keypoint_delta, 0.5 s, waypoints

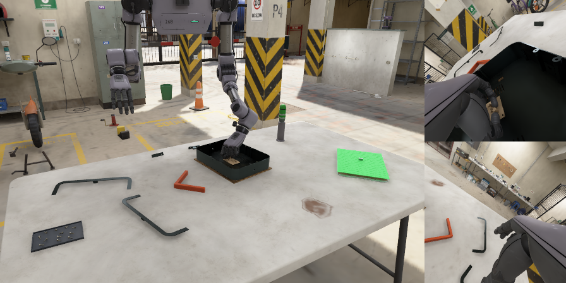R -344 328 1208, 3 100 -8, 36 -9 -93, 96, tips 15 -12 123, 26 105 124, 5 106 125, -16 106 122, -40 102 103. L 82 625 1357, -1 100 -6, 74 5 67, 2, tips 15 -34 108, 22 -58 109, 5 -44 65, -12 -42 58, -28 -39 53. Base. Camera 641, 0 37 93, 100 1 0

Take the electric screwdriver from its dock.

Rt500500500 L500492500503501504496500498t500502501i500497501m500500508r500501507l500502506 B500500500
